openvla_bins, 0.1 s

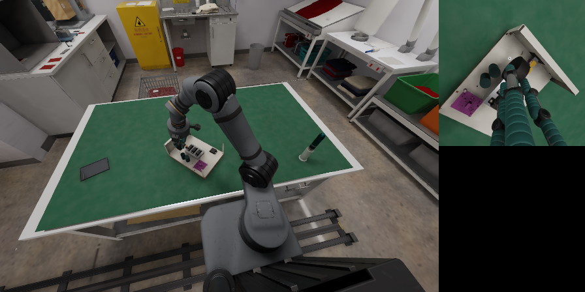R -221 -9 821, -20 47 86, -79 -60 15, 27. Base. Camera 773, 0 -60 -80

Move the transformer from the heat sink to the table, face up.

128 128 127 128 128 128 40 128 128 128
